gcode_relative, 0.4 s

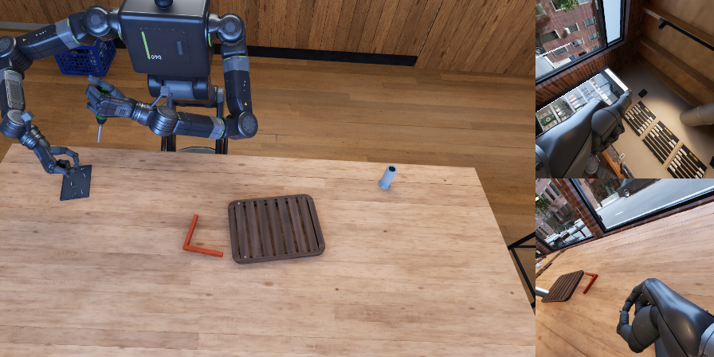R 456 -243 918, -22 84 -51, 97 11 -24, 0, tips 19 40 106, 19 53 107, 6 45 63, -10 43 56, -22 42 51. L 386 -141 1207, -56 -77 32, -82 44 -38, 0, tips 66 -94 79, 21 -39 74, 5 -36 72, -11 -30 67, -28 -40 74. Base. Camera 1212 330 1881, -61 3 -79, -2 100 6

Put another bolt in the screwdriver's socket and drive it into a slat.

T1 G91 G1 X-1.4 Y14.7 Z12.3 A7.7 B-0.8 C7.8 S0.0
T2 G91 G1 X-0.3 Y-0.4 Z0.1 A0.0 B-0.4 C-0.1 S0.0
